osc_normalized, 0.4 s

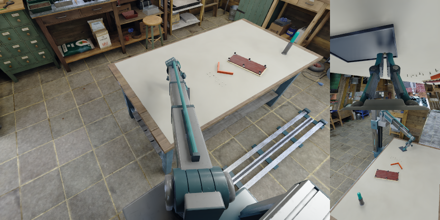R 678 -478 30, -39 -33 -86, 66 -75 -1, 6. Base. Camera 18 130 902, 51 -33 -79, -54 -84 0

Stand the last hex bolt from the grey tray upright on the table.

[-0.002, -0.001, -0.023, 0.008, -0.002, 0.008, 1.00, 0.000, 0.000, 0.000]
